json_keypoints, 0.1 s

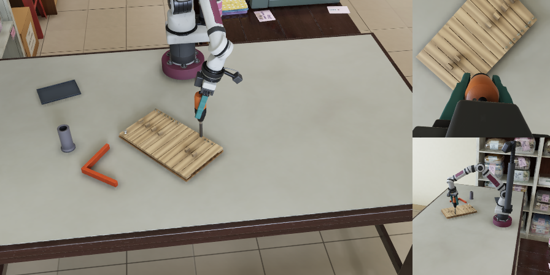R 445 17 138, -5 -27 -96, -98 17 0, 37. Camera 1654 -99 1130, -73 8 -67, 12 99 -1
{"arm": {"points": [450.9, 48.8, 253.8, 472.8, 11.6, 138.3, 416.6, 21.5, 138.5]}}

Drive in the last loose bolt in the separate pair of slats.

{"arm": {"points": [450.5, 48.9, 249.8, 468.0, 12.5, 134.3, 421.4, 20.7, 134.4]}}
